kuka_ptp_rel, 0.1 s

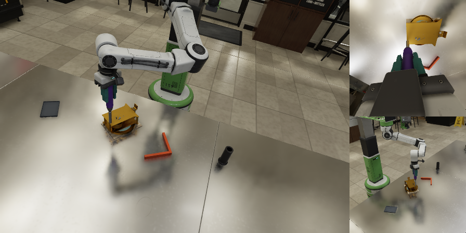R joints -39 73 85 97 -72 -96 56, 792 -94 238, 1 1 -100, -92 38 -1, 30. Torso joints 505. Base. Camera 1430 282 846, -73 -10 -68, -29 94 17

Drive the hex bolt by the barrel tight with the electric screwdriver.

PTP_REL {A1 -0.14, A2 -0.08, A3 0.07, A4 0.17, A5 0.07, A6 0.02, A7 -0.03}
GRIP(0.4)
